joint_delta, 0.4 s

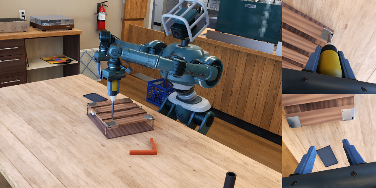R joints 103 57 -81 107 -77 106 -30, 421 -258 252, 1 0 -100, 99 -13 1, 59. L joints 104 2 -88 44 -82 101 -45, 581 35 255, 0 -1 -100, 100 4 0, 35. Torso joints 314. Base. Camera 1475 1141 803, -65 -67 -36, -73 68 8

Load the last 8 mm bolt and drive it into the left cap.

L490505497514497489507465
